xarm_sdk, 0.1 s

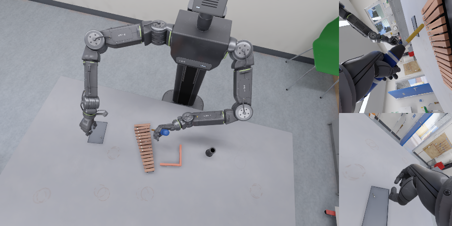R 573 -463 157, -1 0 -100, 97 -26 -1, 4, tips 14 27 91, 15 51 92, 5 37 63, -8 34 55, -18 33 50. L 533 -94 173, 92 -26 -28, 19 95 -25, 0, tips 20 -49 102, 17 -57 103, 4 -37 105, -10 -42 100, -24 -45 91. Base. Camera 782 -15 1137, -40 -5 -92, -24 97 5
right.set_servo_cartesian([572.6, -463.2, 156.7, -179.6, 0.1, 75.1])
right.set_gripper_position(39)
right.move_thumb(14.2, 27.3, 90.8)
right.move_index(15.4, 50.6, 91.6)
right.move_middle(4.7, 36.6, 62.8)
right.move_ring(-8.2, 34.1, 55.3)
right.move_little(-18.1, 33.0, 50.0)
left.set_servo_cartesian([532.7, -93.8, 173.3, -138.4, 67.7, -151.7])
left.set_gripper_position(0)
left.move_thumb(19.6, -48.8, 101.6)
left.move_index(17.4, -57.3, 103.1)
left.move_middle(3.7, -36.8, 104.8)
left.move_ring(-10.0, -42.4, 100.4)
left.move_little(-23.7, -44.9, 90.9)
base.move(0.0, 0.0, 0.0)

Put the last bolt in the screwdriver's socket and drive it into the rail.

right.set_servo_cartesian([570.8, -463.3, 102.4, -179.7, 0.1, 75.1])
right.set_gripper_position(38)
right.move_middle(4.7, 36.6, 62.9)
right.move_little(-17.8, 33.1, 49.5)
left.set_servo_cartesian([532.8, -94.0, 173.7, -138.8, 67.5, -152.0])
left.move_thumb(18.7, -64.4, 93.2)
left.move_index(17.4, -49.3, 101.3)
left.move_middle(4.1, -32.2, 102.5)
left.move_ring(-10.0, -41.6, 100.3)
left.move_little(-23.9, -43.9, 90.9)
base.move(0.1, 0.2, 0.0)
